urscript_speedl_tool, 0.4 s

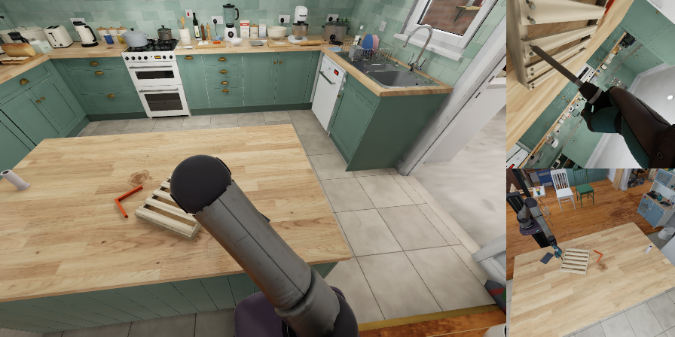R -169 612 601, 39 12 91, -92 13 38, 0, tips 35 64 102, 20 38 67, 5 37 67, -10 33 63, -22 32 59. Base. Camera 806, 0 71 71, 100 0 0

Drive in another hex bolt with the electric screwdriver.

speedl(in_tool([0.003, -0.001, 0.004, 0.00, 0.00, 0.00]), a=5)
rq_move(255)
set_thumb([0.000, 0.000, 0.000])
set_index([0.000, 0.000, 0.000])
set_middle([-0.001, 0.002, 0.002])
set_ring([0.000, 0.000, 0.000])
set_little([0.000, 0.000, 0.000])
set_base([0.000, 0.000, 0.000])
